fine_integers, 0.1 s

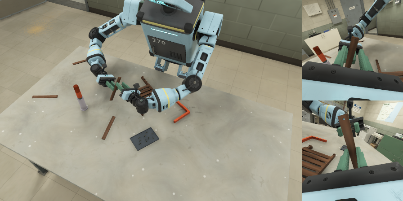R 503 -170 163, 42 91 0, 79 -36 50, 20. L 496 -125 208, -42 -91 0, -79 37 -50, 34. Base. Camera 1224 425 1118, -58 -28 -76, -43 90 0
50264,-17046,16347,-13272,-14517,-18681,1984,49577,-12487,20847,5186,-16452,12721,3371,0,0,0

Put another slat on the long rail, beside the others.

50255,-17039,16350,-13269,-14515,-18682,0,49046,-13849,20547,5192,-16462,12727,3371,0,5,0
